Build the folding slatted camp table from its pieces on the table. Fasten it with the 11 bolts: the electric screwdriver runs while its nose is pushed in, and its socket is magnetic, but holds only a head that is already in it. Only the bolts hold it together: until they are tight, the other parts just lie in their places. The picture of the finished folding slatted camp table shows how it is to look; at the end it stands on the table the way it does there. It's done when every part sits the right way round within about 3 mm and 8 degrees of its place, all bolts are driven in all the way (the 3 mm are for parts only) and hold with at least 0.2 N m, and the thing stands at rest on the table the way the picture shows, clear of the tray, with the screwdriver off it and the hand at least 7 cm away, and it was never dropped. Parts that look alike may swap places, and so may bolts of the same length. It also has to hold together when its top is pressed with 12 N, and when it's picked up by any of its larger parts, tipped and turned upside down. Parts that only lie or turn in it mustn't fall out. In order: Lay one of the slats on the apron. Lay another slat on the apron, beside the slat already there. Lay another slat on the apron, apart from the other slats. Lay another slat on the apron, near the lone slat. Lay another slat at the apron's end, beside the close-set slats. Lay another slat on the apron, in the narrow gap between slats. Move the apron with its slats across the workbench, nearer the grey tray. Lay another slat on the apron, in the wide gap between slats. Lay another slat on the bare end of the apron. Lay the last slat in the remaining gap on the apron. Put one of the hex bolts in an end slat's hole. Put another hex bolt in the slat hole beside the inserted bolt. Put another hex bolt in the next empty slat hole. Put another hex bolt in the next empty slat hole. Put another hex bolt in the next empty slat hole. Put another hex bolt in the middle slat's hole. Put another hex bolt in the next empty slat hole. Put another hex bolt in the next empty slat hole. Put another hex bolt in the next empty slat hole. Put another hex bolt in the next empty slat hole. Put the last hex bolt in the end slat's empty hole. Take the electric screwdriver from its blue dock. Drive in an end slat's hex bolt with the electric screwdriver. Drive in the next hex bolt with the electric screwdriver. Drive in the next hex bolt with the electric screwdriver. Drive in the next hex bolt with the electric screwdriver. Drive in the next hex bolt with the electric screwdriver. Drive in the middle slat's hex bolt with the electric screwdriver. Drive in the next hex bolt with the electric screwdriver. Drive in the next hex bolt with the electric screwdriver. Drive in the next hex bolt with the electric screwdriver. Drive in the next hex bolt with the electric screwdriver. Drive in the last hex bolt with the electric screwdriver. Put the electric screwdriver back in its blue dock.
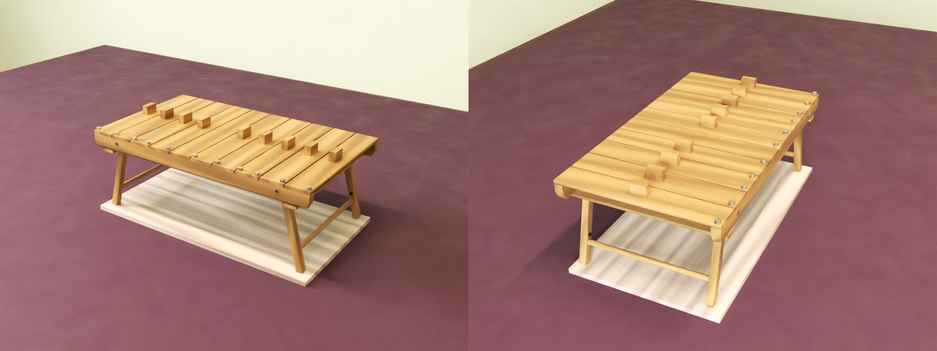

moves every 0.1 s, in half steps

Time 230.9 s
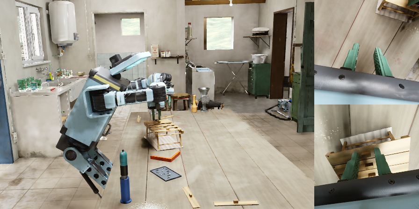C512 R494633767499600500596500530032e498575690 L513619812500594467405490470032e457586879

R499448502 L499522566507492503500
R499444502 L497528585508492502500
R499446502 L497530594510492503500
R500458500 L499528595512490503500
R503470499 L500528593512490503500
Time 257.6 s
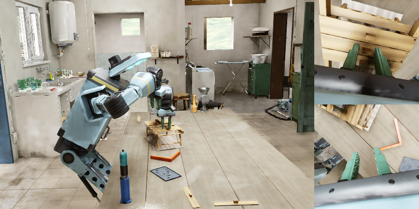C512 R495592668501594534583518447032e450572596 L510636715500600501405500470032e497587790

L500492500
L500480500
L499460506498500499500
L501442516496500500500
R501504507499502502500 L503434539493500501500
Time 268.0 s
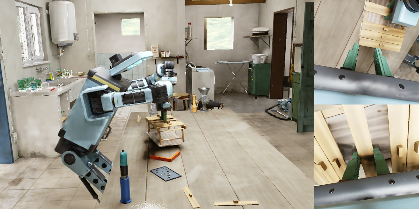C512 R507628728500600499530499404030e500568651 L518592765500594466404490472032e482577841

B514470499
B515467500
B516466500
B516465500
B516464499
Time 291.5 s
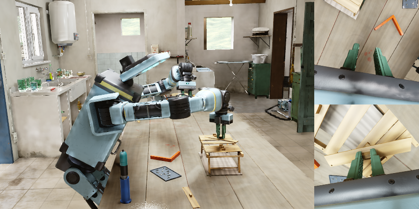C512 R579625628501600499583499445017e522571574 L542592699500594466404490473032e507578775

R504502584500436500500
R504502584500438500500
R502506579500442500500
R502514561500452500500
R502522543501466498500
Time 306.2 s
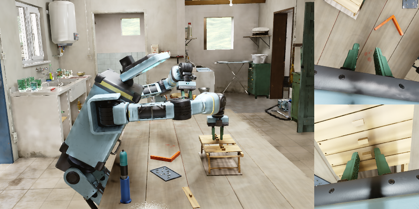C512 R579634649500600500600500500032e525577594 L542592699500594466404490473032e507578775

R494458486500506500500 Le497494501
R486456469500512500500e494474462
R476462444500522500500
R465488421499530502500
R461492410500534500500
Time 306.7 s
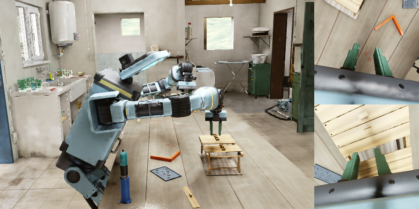C512 R574625637501600500599499484032e523571579 L542592699500594466404490473032e506577775

R458496408502536501500
R458500407501538503500
R458502407499536502500e459494409
R457502406499536502500 Le503504499
R457502406499536502504e450498416
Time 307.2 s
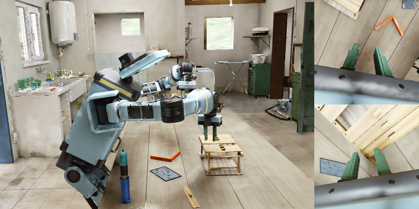C512 R562624612502600500587499451032e512570552 L542592699500594466404490473032e506577775

R457506404498536504500
R462494408500536500500
R458504408499536502500
R459500409499536502500
R458500411499536502500
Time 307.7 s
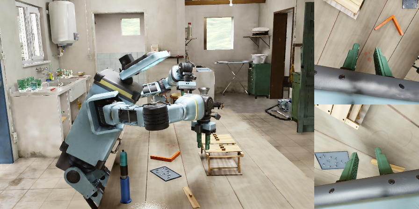C512 R550625586500600500565500424036e495571532 L542592699500594466404490473032e506577775

R458504413500536500503
R460512412500534500500
R464526414499534502496
R465540416499532502500
R466554424500528500500
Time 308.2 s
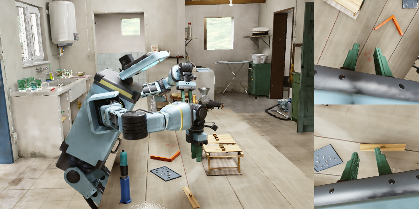C512 R539630563500600500537500407034e475576519 L542592699500594466404490473032e506577775

R469566430500526500500
R474570439500524500500
R477568451500520500500
R481558466498514499500
R490542484
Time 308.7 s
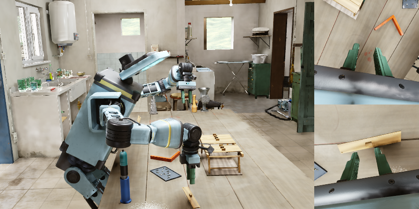C512 R531648548500600500517500402034e463581515 L542592699500594466404490473032e506577775

R497526496500502500500
R500512500
hold
R500500500
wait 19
R500504500
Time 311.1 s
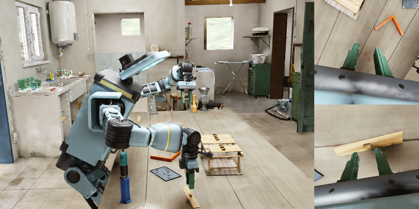C512 R531652547500600500517500401034e463582515 L542592699500594466404490473032e506577775

R500512500
R500524500500500500503
R501532498500498500500
R501534498500498500496
R502528501
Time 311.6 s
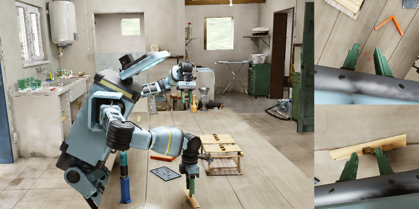C512 R531658547500600500517500402036e464583515 L542592699500594466404490473032e506577775

R500524500
R500518500
R500514500
hold
hold
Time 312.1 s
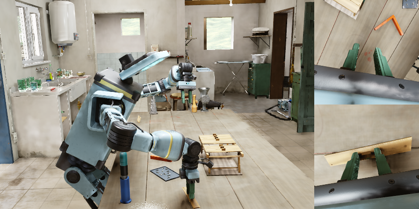C512 R531663547500600500518500402033e465584516 L542592699500594466404490473032e506577775

R500500500500500500468
hold
hold
hold
hold
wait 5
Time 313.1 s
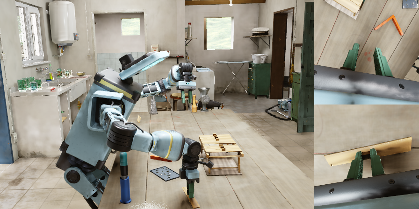C512 R531663547500600500518500402017e465584516 L542592699500594466404490473032e506577775

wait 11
R502494501
R502482501
R505464504500496500500
R510444511500492500500
R520430523499484502500
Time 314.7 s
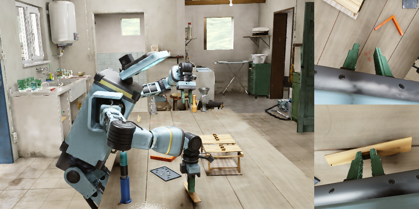C512 R532655548500600500520500402017e465583516 L542592699500594466404490473032e506577775

R533424538499474502500
R541426549500466500500
R543428549500462500500e554476522
R545430550500462500500
R546432556500460500500
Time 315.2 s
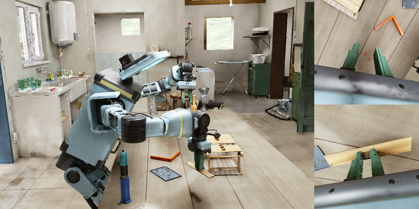C512 R543635560500600499550499413017e478578520 L542592699500594466404490473032e506577775

R550444562500456500500
R556458569500452500500
R559476575500450500500
R563490577500448500500
R564498575500446500500
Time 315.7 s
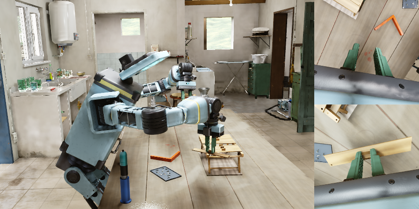C512 R559625579499600499583500445017e498574534 L542592699500594466404490473032e506577775

R564500575501446498500e564492571
R564502575501446498500 Le500500500
R565500573501446498500e557496581
R553510561500456500500
R539512543501470498500
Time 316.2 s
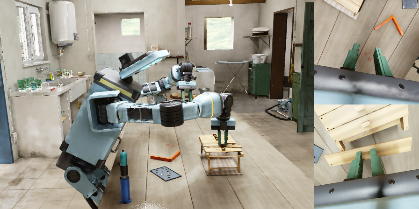C512 R577625599499600500600501491017e514573555 L542592699500594466404490473032e506576775

R520530523500482500500
R509526509499492497500
R502518501
R500508500
hold
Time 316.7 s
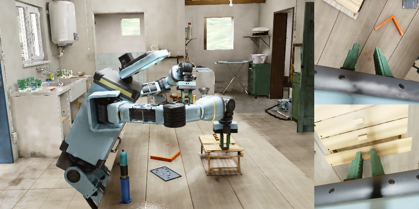C512 R579630602500600499600500499017e516576559 L542592699500594466404490473032e506576775

hold
hold
hold
hold
hold
hold
R500500500500498500500
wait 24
R501504498
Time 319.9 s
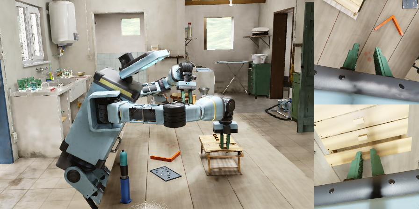C512 R579630602500600499600500500017e516576559 L542592699500594466404490473032e506576775

R501514498
R500518500
R500514500
R502508501
R500506500
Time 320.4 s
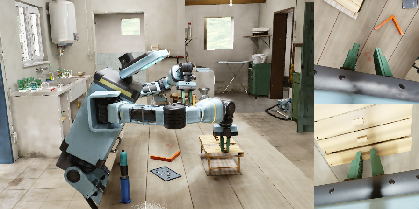C512 R580634602500600499600500500017e516578559 L542592699500594466404490473032e506576775

R500506500
R500508500
R500506500
R500504500
hold
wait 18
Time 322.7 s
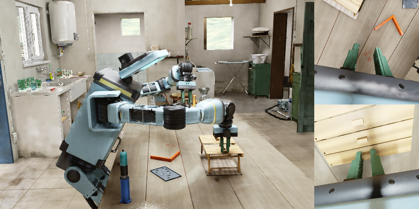C512 R579635602500600499600500500017e516578559 L542592699500594466404490473032e506576775

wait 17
R499498497
hold
R499500497
R498502499
R500504500
hold
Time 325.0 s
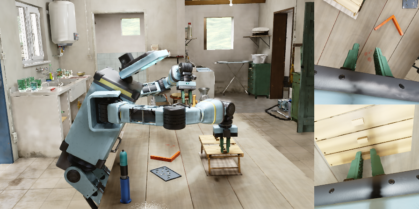C512 R579635602500600500600500500017e516578558 L542592699500594466404490473032e506576775

hold
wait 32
R500502500500500500515
hold
R500500500
hold
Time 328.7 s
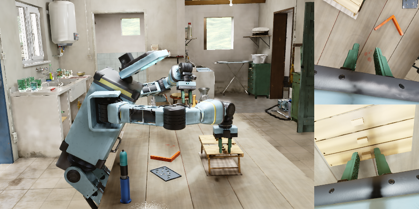C512 R579635602500600499600500500032e516578558 L542592699500594466404490473032e506576775

hold
R500498500
hold
hold
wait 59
R500492500
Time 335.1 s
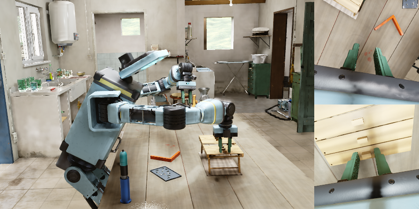C512 R579635602500600499600500500032e516578558 L542592699500594466404490473032e506576775

R500482500
R500464500
R501448498
R500444500
R497452501
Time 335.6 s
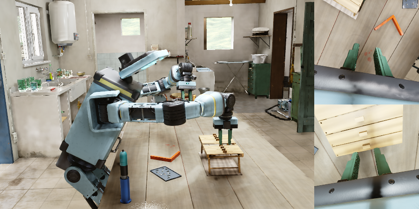C512 R579623602500600500600500500032e516573558 L542592699500594466404490473032e506576775

R499462502
R499472502
R499484502
R500494500
hold
hold
